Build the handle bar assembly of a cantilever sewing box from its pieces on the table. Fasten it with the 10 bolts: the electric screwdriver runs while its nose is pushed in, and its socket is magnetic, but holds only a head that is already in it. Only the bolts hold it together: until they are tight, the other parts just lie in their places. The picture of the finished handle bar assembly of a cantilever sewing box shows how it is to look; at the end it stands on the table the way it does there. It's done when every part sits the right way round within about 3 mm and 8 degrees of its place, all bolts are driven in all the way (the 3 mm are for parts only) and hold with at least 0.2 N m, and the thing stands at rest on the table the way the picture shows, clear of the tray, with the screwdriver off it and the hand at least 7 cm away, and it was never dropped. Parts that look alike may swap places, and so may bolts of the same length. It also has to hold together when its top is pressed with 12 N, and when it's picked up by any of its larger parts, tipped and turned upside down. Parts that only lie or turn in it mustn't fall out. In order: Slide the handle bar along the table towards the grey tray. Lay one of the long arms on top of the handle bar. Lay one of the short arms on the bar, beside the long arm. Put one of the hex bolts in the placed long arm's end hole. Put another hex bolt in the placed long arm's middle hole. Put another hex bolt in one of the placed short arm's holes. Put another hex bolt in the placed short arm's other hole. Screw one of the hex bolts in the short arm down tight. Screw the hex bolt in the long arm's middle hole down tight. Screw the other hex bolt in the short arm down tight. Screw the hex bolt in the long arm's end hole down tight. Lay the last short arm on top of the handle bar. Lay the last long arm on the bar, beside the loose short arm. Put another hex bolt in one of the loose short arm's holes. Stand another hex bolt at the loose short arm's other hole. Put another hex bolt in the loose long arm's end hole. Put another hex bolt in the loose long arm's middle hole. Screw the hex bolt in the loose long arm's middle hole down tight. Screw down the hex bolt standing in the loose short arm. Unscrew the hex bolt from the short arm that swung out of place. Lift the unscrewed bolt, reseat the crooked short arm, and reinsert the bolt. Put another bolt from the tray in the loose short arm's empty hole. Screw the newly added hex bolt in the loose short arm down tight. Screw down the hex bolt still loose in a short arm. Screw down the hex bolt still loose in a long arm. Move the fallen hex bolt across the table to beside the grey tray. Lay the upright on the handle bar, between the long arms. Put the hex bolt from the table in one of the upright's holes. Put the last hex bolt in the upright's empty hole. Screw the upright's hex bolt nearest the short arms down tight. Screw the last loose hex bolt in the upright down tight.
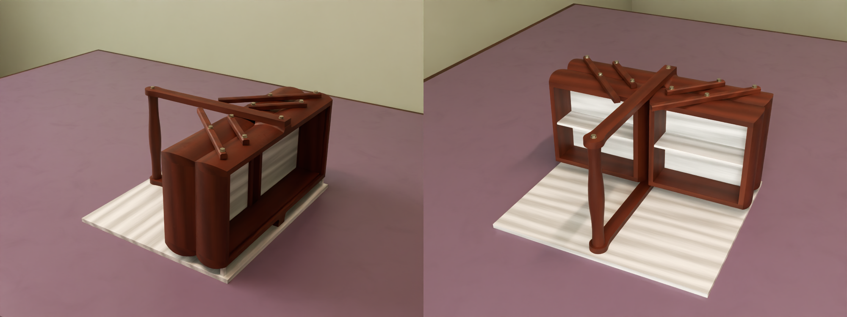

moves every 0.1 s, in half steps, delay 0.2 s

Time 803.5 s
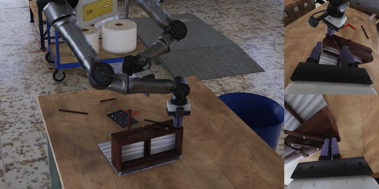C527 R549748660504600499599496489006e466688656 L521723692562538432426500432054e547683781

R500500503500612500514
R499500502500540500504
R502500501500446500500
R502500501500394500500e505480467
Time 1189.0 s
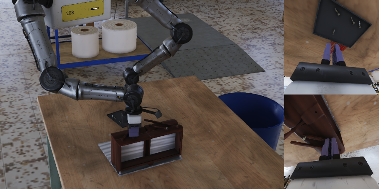C527 R499747637500600496501496400004e420694657 L495775749504600499422503563010e555678766

hold
hold
hold
R497504497
R497502497e505504510
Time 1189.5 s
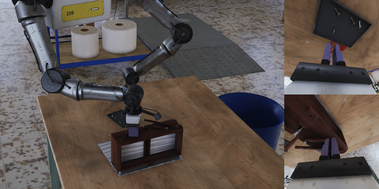C527 R499747637500600496495496400004e420695658 L495775749504600499422503563010e555678766

R497500497
R498500499499502502500e505504515
R500498500
R500496500e507504514
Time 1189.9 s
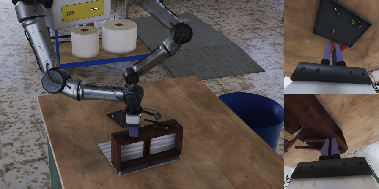C527 R499747637500600496495496400004e421696660 L495775749504600499422503563010e555678766

hold
hold
hold
hold
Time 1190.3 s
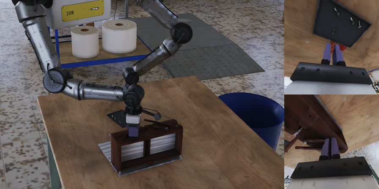C527 R499747637500600496494496400004e422696662 L495775749504600499422503563010e554678766

hold
hold
hold
hold
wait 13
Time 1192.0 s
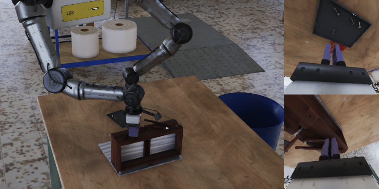C527 R499747637500600496494496400004e422696662 L495775749504600499422503563010e554678766

hold
hold
hold
hold
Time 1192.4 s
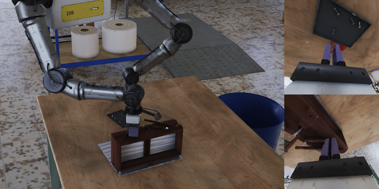C527 R499747637500600496494496400004e422696662 L495775749504600499422503563010e554678766

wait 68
R500496500500500500515 L500506497
R500496500500500500511e503504508 L494522492
L491528489
Re507504514 L492516493
hold
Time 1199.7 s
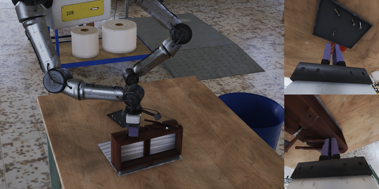C527 R499747637500600496494495400004e422697663 L494779748503600500422503563010e552680764

R502502501e507506514
hold
Re505504515
R500498500500496500500 L501500498
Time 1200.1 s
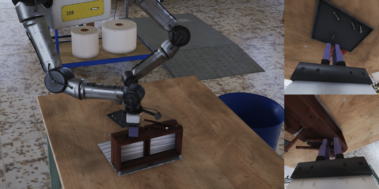C527 R499747637500600496494496400015e423698665 L493780748503600499422503563010e552681764

R500490503500486500500
R500480500500478500500
R498472499500474500500
R500474500500474500500
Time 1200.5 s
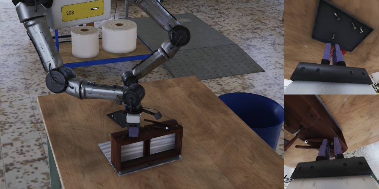C527 R499745637500600496501496400015e423697666 L494780748504600499422503563010e552681764

R500482500502480501500
R500488500502488501500
R501494498500496500500
hold
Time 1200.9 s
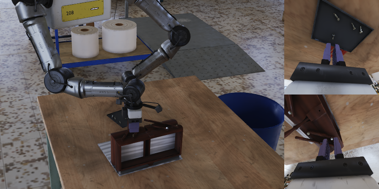C527 R500741637500600496518496402015e423697664 L493780748503600499422503563010e552681764

hold
hold
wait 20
L500504500505500497500
L498508499509500492500
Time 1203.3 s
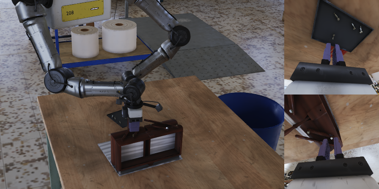C527 R500740637500600496518496402015e423697664 L494780748504600499422503563010e552681764

L498514496519500485500
L498520499528500477500
L498522499524500479500
L497518500513500488500
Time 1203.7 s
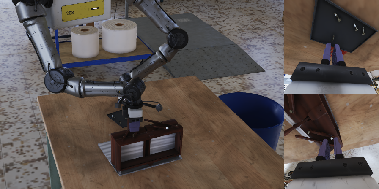C527 R500740637500600496518496402015e423697664 L493783747514598513423503563010e547684756

L500512503507500495500
L503508500
L500506497
L498506499
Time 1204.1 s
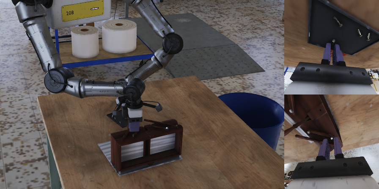C527 R500740637500600496518496402015e423697664 L493786747520596519423503563010e544687752

L499504502
L500502503500500500497
L500502503500500500506
hold
L502502501501500498497
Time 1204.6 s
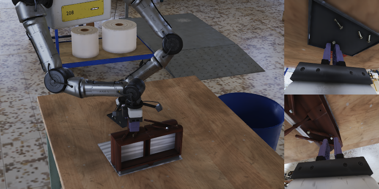C527 R500740637500600496518496402015e423697664 L493786747520596519423503563010e543687752

hold
L499502502500500500500
R499500502
hold
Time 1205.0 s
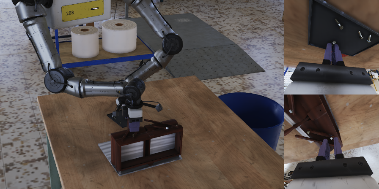C527 R500740637500600496518496402015e423697664 L493786747520596519423503563006e543687752

hold
hold
hold
hold
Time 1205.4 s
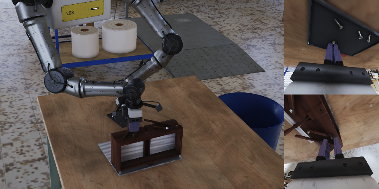C527 R500740637500600496518496402015e423697664 L493786747520596519423503563002e543687752

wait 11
R500500500500500500504
R500500500500494500500
R503498503498484499500
R506494505496468499500
R509490508494452498500
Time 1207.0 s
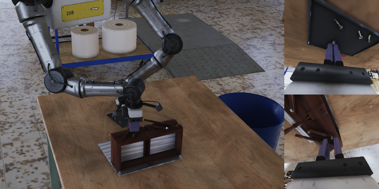C527 R500740637501600495527495404017e422697663 L493786747520596519423503563002e543687752

R511490509494442498500
R511490512494436498500
R512490511493434499500
R512490511493436499500e495488472
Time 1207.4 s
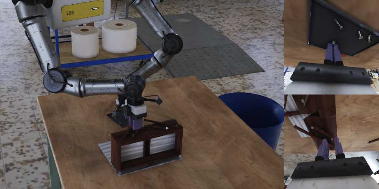C527 R504738639506599492566490425019e422695660 L493786747520596519423503563002e543687752

R511492512493436499500
R508492512494436500500
R508492515494436500500
R507494514494436500500
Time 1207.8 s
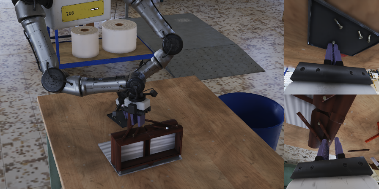C527 R507736642511599490593487465019e421693655 L493786747520596519423503563002e543687752

R504498517494436500500
R504496517493434502500e496484475
R503496518492434503500
R501498514492436503500
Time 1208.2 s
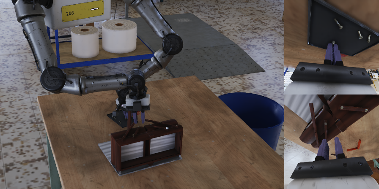C527 R508735646514599491599487508019e420690650 L493786747520596519423503563002e543687752

R500500516493436502500
R498498517495436503500
R495500517493436505500
R495502517493436505500e499480477
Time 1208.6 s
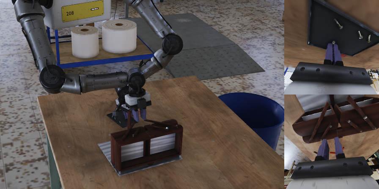C527 R509734651516598493583490554019e420687646 L493786747520596519423503563002e543688752

R493504517493436505500
R493504517493436505500
R491506519493436505500
R490506518493436505500
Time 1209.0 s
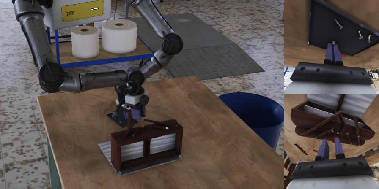C527 R507735656516599495543498590019e419683642 L493786747520596519423503563002e543687752

R487506518493434505500
R488506519493434505500
R486508519493436508500e503480481 L500490500
R483510517493436508500 L500472500
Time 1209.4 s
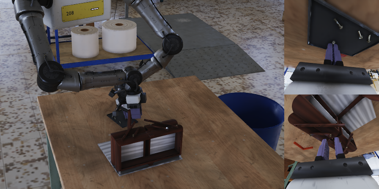C527 R504737660514599497500503600019e419680638 L493786747520596519423503563002e543687752

R481510515495436506500 L498460487490494499500
R481512518495436506500 L491460471479488500500
R480512520496436507500 L484466451464480498500
R478512518496436507500 L477472432452474497500
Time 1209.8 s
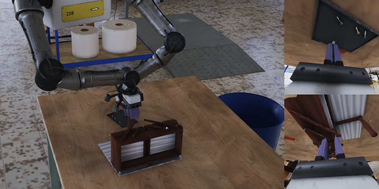C527 R499739664511599498453507588019e419677635 L492779744519597513420508560002e547685754

R475512516496436507500 L475476422445470499500
R473512516496434507500e502478486 L475478419442468499500
R473514516498436506500 L477478421442468499500
R470514516499436507500 L476474418442470502500
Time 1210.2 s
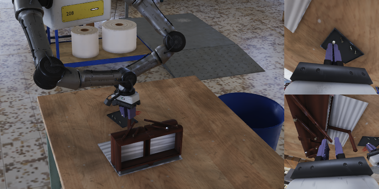C527 R492742669506600499414505550019e419673632 L486773727522594475409529530002e545687759

R467514516501436508500 L476472418444470506500
R468512515499436507500 L478470419442470508500
R470512513500438506500 L475468419441472512500
R471512512500440506500 L471468424441474515500
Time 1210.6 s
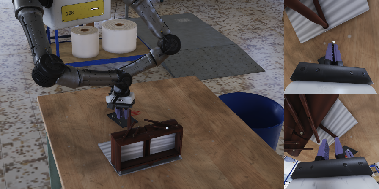C527 R486745671501600500401501510019e419670630 L482768711527580447405531499002e538693762

R475512507500448506500 L475468422440474517500
R478508507500460506500 L478466419439474518500
R485506505499472504500 L487470421447478515500
R492504503500482503500 L493480430461482511500
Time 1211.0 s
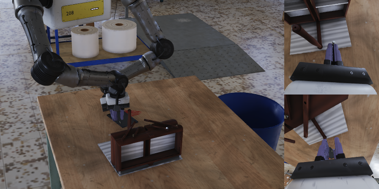C527 R479747672497600500405497469019e419667628 L476761692532551420406509468002e529700762

R496502502 L503490442476490509500
R497500500500498500500 L510496453489496504500
L511498467
L506500478
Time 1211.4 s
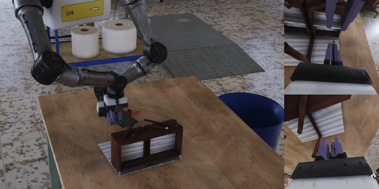C527 R478748673496600499407496463019e420667628 L476759680536540416408499460002e523702757

L504500490
hold
L500500500
hold
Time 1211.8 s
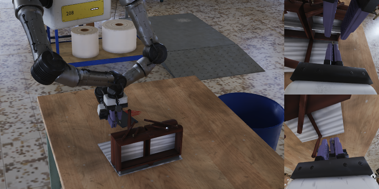C527 R478748673496600499407496463019e420667628 L477759678536540416408499461002e523702755

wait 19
R500502500
R499510502
R497518503
R496522505
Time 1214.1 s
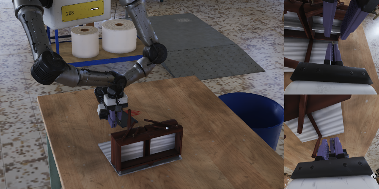C527 R478749673496600499407496464019e420667628 L477759678536540416408499461002e523702755

R496522505
R497516503
R499510502
R499504502
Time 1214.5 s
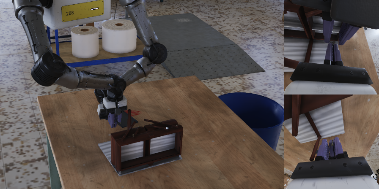C527 R477753674496600499407496464019e420670630 L477759678536540416408500461002e523702755

hold
hold
R500500500500500500480
hold
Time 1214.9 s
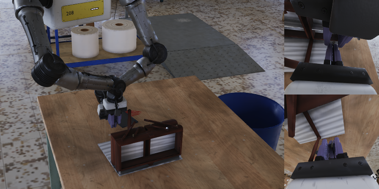C527 R477754674496600499407496463019e419670630 L477759678536540416408499461002e523702755

hold
hold
hold
hold
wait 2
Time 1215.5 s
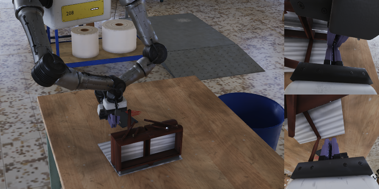C527 R477754674496600499407496463006e420670630 L477759678536540416408500461002e523702755

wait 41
L500500500500500500512
hold
hold
hold
hold
hold
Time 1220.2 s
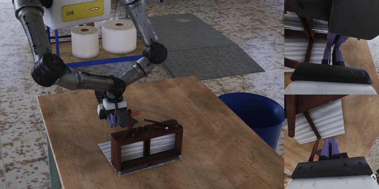C527 R477754674496600499407496463006e419670630 L477759678536540416408500461014e523702755

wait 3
L497500513
L489498533e504500514
L481500558502500501500
R500500500 L476502572502498504496
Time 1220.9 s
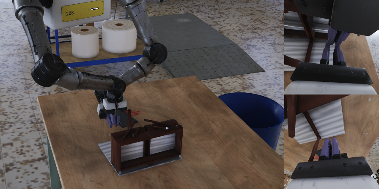C527 R477753674496600499407496463006e419670630 L476759681536540416408500461014e523702757

R500494497 L479514578505488515500
R502484491e504484490 L489530573510476531500
R507462477 L500540561515470543500
R514434459 L506542553519466548497
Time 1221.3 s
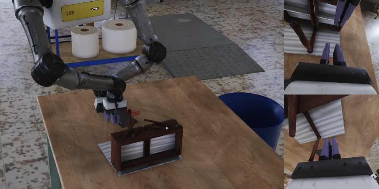C527 R477752673496600499407496464006e420668629 L472762697538549421413490453011e522704767

R518428444500496500500 L508542552519464551500
R517442435500494500500 L506542551519464551497e506494535
R519466427500490500500 L505540552520462550500
R522490415500484500500 L502534549519460548500
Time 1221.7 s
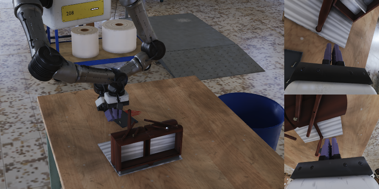C527 R480739662496600499408496461006e418658623 L473771708533572439436470429000e522704776

R521504412500482500500 L499528550518458546500
R519508418500482500500 L496524550520458544500
R518508428500484500500 L496520550518456543500
R515508441500488500500 L493516550518452543500
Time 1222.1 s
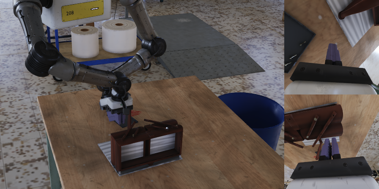C527 R485738644496600499414496450006e417654620 L473777719521589460474465410000e523702785

R510506458500490500500 L492514552520450541500
R508504473 L490510550519450538500
R505502486498498499500 L489508552521450537500
L486506552521448540500e506488532
